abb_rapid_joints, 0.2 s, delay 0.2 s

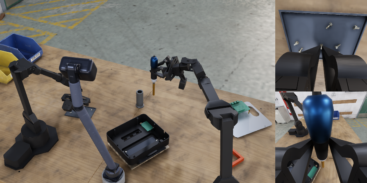R joints 36 18 68 66 63 105, 408 -14 345, -8 94 -33, 100 9 0, 29. L joints 20 -2 137 0 45 -152, 306 381 15, 0 0 -100, 14 -99 0, 2. Camera -810 -521 1282, 70 34 -63, 42 -91 -2
T_ROB_R: MoveAbsJ [35.9,18.5,67.9,65.9,62.6,105.1], vmax, fine, tool0;
T_ROB_R: g_MoveTo 29.0;
T_ROB_L: MoveAbsJ [19.9,-2.1,136.9,0.0,45.2,-152.0], vmax, fine, tool0;
T_ROB_L: g_MoveTo 1.7;

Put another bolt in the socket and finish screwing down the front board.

T_ROB_R: g_MoveTo 24.3;
T_ROB_L: MoveAbsJ [19.9,-4.9,133.4,1.9,52.3,-148.4], vmax, fine, tool0;
T_ROB_L: g_MoveTo 0.0;
